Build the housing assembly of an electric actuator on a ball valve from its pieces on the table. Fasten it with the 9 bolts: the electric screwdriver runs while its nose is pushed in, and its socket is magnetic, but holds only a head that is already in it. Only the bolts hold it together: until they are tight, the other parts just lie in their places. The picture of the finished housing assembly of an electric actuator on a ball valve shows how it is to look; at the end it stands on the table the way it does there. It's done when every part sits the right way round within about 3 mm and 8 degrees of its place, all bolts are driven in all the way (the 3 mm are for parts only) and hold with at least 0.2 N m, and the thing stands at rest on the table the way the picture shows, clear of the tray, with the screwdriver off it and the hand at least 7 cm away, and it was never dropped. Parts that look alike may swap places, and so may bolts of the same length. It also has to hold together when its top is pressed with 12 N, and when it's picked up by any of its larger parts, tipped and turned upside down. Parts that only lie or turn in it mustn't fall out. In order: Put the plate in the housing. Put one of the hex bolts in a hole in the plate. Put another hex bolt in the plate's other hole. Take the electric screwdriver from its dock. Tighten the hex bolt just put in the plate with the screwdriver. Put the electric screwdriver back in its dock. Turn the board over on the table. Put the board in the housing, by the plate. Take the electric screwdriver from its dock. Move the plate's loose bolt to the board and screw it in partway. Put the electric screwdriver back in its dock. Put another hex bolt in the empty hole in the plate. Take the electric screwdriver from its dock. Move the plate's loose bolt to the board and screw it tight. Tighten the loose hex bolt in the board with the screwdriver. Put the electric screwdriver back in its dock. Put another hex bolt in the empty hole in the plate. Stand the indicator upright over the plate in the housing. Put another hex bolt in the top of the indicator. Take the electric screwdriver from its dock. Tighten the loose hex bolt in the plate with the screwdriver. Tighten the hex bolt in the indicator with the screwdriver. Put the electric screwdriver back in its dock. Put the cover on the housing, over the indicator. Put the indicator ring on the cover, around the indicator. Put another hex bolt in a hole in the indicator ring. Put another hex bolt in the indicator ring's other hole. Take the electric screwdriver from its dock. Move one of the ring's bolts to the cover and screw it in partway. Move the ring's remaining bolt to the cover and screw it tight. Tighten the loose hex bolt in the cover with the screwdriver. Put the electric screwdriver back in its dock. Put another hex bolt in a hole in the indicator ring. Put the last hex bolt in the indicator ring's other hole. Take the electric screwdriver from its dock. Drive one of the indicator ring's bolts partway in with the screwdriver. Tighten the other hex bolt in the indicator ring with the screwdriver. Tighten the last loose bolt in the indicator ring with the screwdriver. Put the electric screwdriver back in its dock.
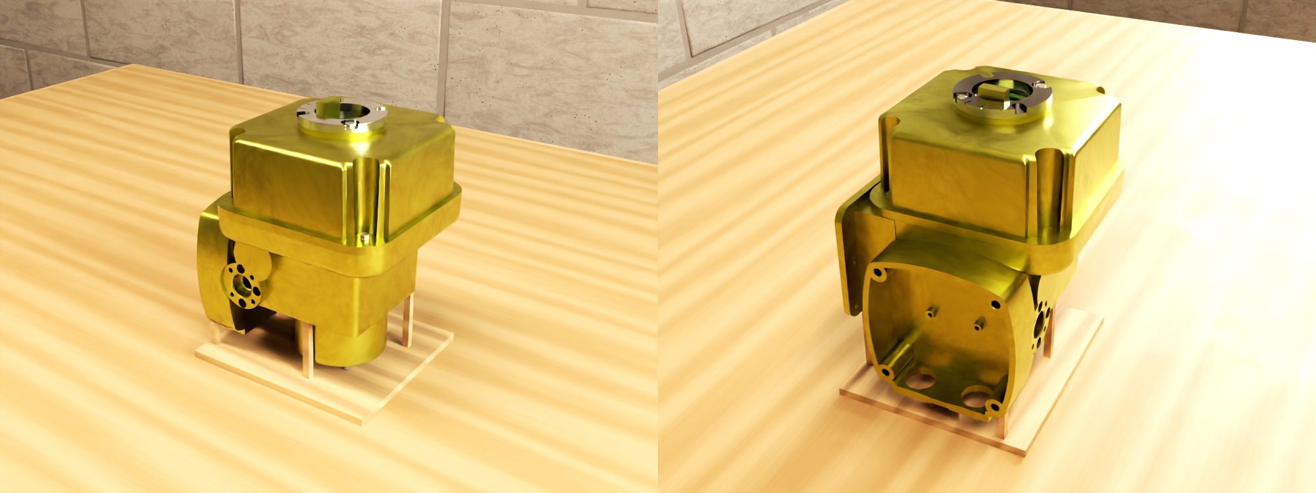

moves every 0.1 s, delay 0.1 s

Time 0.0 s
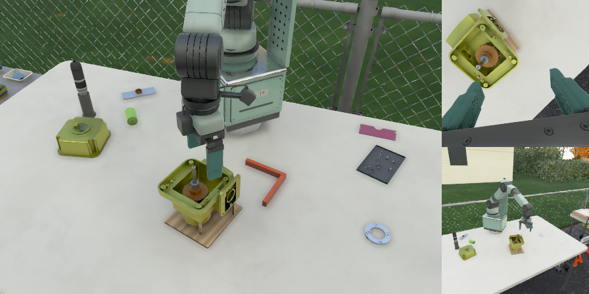C540 R489633399500600500542500409094e499542474

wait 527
R497501503
R493503508500500500497
R485506517
R476510528500501500494
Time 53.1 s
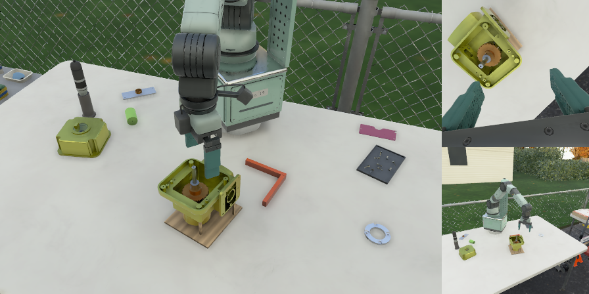C540 R488633402500600500542500409094e498541475

R470513536
R467514541
R466513542
R465513543500500500495
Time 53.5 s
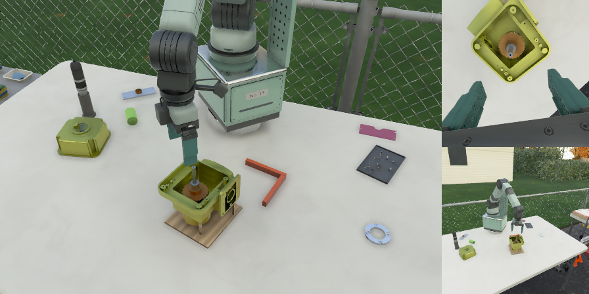C540 R475639417500600500541500409088e493536482

R467513541500501500500
R467514542500501500497
R467514542
R466515542501501500497
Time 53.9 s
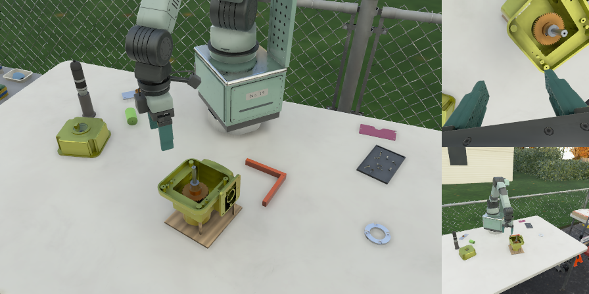C540 R461645435500600499540499408080e487532490

R466515541
R466515542
R467514542
R466514542500501500495
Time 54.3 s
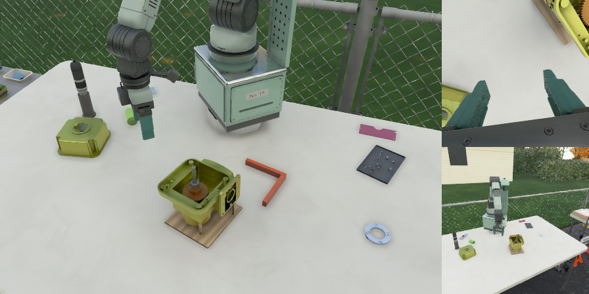C540 R447651452500600500539500408077e479531496

R466515542
R468514541
R469514542
R469513542500501501496
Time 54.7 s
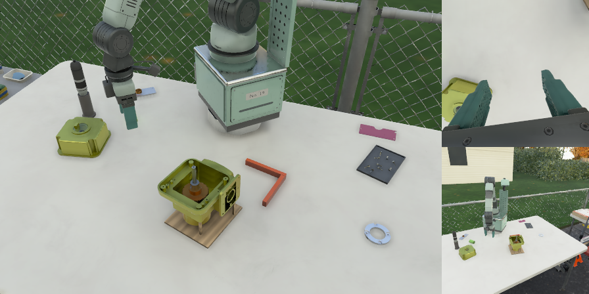C540 R434657470500600499539499408072e470532502

R470514544
R474515545
R480516546
R485516548
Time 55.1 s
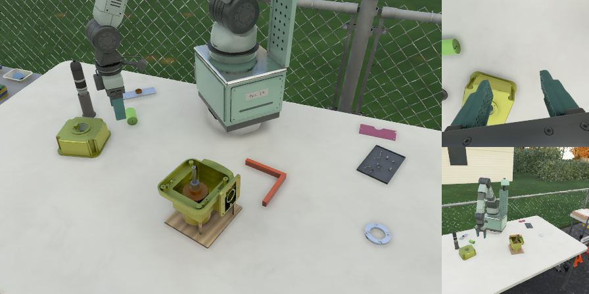C540 R422663489500600499538499407068e460534509

R491517549501501500500
R497518551501501500497
R500519553500501500507
R500518552
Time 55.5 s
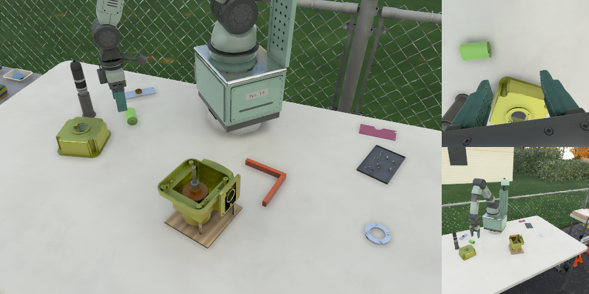C540 R419670510500600500537500407068e452537519

R499518553
R498518555501501500500
R498518552
R497519552
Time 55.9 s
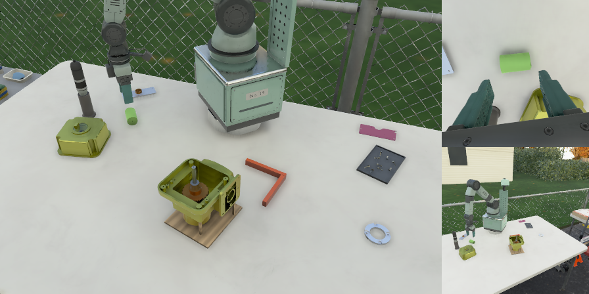C540 R419678532500600500536500407065e444541533

R497519551500501500503
R498518553
R499517551500501500494
R499517551
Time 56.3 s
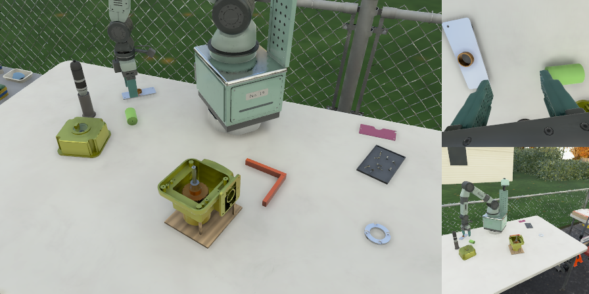C540 R418686554500600500535499406068e439547550

R499516546
R499514538
R499513526
R499512513
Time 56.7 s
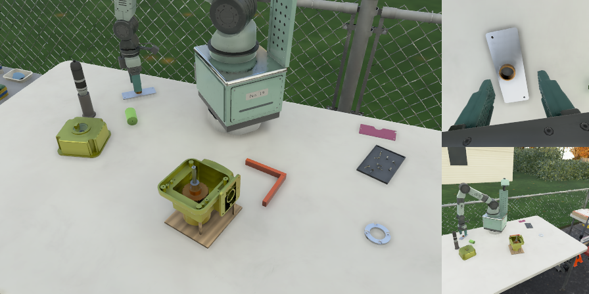C540 R418692572500600499535499406062e438554566

R500509504
hold
hold
hold
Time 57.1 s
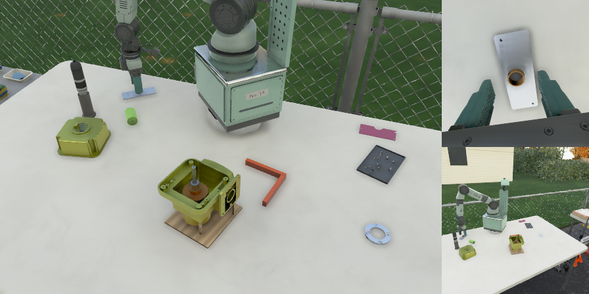C540 R418695574500600500535500406062e436557569

hold
R500500500
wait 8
R501503499
R502507498
R502512497
R502513497
